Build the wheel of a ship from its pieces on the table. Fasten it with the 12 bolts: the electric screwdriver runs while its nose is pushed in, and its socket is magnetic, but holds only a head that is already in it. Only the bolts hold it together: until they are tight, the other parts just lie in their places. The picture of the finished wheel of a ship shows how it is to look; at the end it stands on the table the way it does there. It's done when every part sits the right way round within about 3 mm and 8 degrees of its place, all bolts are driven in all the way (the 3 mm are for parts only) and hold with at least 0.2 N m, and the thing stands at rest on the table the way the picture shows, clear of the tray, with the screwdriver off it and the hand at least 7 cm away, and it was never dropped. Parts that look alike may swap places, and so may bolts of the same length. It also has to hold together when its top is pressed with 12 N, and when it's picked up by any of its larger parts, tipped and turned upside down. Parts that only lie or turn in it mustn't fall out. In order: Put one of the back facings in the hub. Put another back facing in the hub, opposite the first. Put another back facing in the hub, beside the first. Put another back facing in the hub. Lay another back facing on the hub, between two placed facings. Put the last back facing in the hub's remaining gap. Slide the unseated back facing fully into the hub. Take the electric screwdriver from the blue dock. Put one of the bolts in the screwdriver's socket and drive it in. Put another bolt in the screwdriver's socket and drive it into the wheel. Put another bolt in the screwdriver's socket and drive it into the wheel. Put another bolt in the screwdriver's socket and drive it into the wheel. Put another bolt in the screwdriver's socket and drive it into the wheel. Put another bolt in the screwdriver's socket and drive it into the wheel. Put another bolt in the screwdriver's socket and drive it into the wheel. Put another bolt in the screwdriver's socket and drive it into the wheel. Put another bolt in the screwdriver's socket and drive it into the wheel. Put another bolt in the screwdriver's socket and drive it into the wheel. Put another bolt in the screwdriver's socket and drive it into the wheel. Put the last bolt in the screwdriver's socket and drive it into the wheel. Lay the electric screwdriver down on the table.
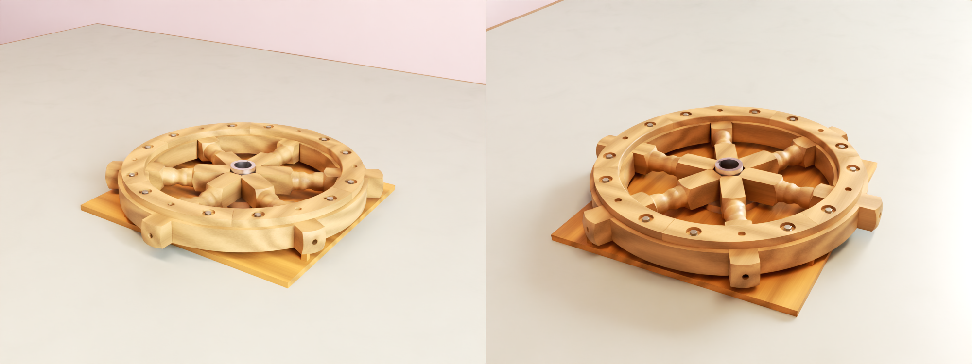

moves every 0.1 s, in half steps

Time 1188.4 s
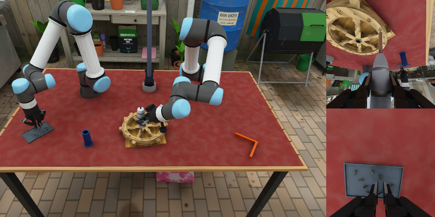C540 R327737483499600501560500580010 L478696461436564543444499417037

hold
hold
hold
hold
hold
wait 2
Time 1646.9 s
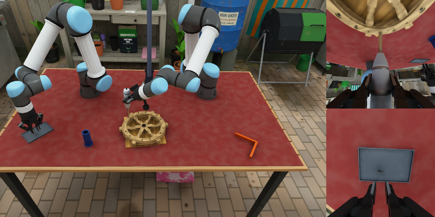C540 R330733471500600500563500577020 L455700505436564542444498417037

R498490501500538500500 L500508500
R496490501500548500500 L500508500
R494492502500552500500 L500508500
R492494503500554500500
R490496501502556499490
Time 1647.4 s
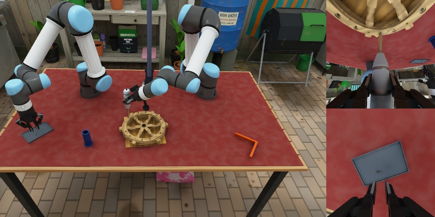C540 R329731471500600500590500543020 L455701505436564542444499417037

R490500501502556499500
R491504503500554500500
R492506503500554500500
R492506503502554499500
R492508503502556499500
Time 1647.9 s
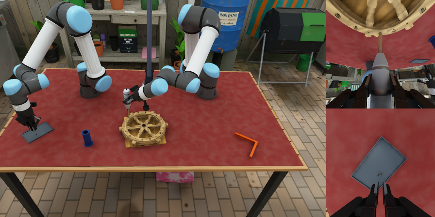C540 R326731472500600501600500492011 L455701505436564542444499417037

R492508503500556500500 L500506500
R494510500501554502500
R494510500501554502500
R496510501500554500500 L500506500
R496510501500556500500
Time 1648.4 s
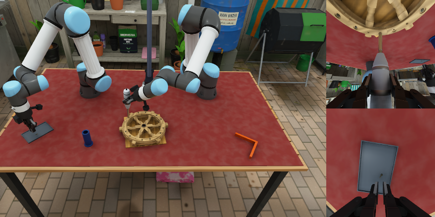C540 R324734472500600501582501443010 L455701505436564542444499417037

R498510501500554500500
R498510501500546500500 L500506500
R498512501500536500500
R498512501500524500500 L501506502
R498508501500512500500
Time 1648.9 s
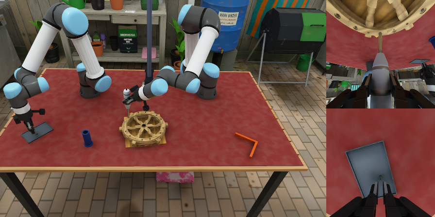C540 R324737472500600501555501417010 L455701505436564542444499417037

L500506500
hold
L500508500
hold
hold
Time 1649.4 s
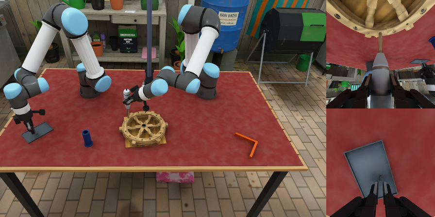C540 R324737473500600501552501415010 L455701505436564542444499417037

hold
hold
hold
hold
L500506500
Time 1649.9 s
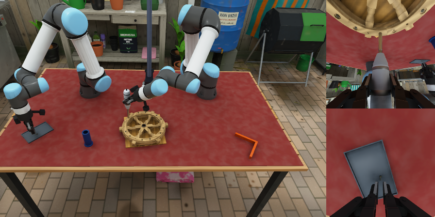C540 R324737473500600501552501415010 L455701505436564542444499417037

hold
hold
hold
hold
L501506502
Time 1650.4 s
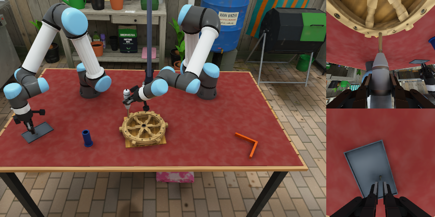C540 R324737473500600501552501415010 L455701505435564542445499417037

hold
hold
L500506500
hold
L500504500
L500500500
